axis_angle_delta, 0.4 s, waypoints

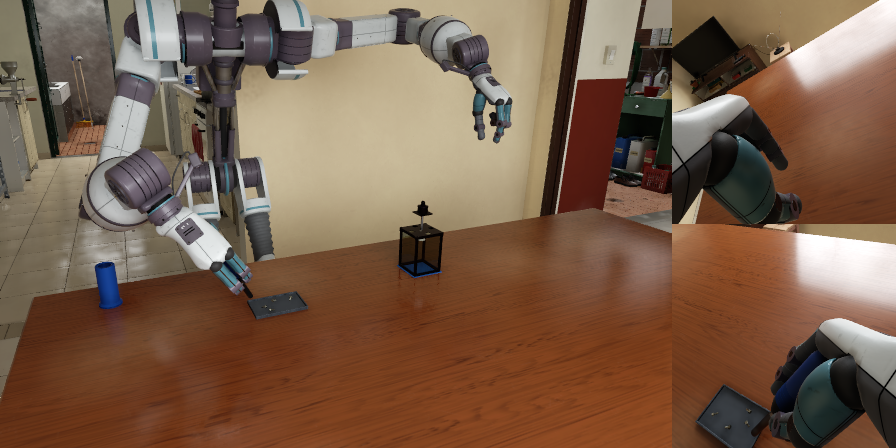R 729 -142 111, -37 46 -81, 93 25 -28, 17, tips 21 37 153, 34 76 154, 9 74 154. L 477 647 295, 0 0 -100, -98 -18 0, 19, tips 21 -31 153, 23 -85 155, 8 -54 93. Base. Camera 1620 -302 522, -87 36 -33, 39 92 0

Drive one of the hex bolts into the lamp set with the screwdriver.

right position: 0.3 -0.1 -2.0; rotation: 0.03 0.75 -0.66 26.7; gripper: 0.3; thumb: 0.3 2.2 -0.7; index: -0.3 -1.4 -0.5; middle: -0.1 -0.9 -0.4
left position: 0.0 0.0 -0.1; rotation: 0.14 0.99 -0.05 0.3; gripper: 1.8; thumb: 0.0 0.0 0.0; index: 0.0 0.0 0.0; middle: 0.0 0.0 -0.1
base: 0.0 0.0 0.0
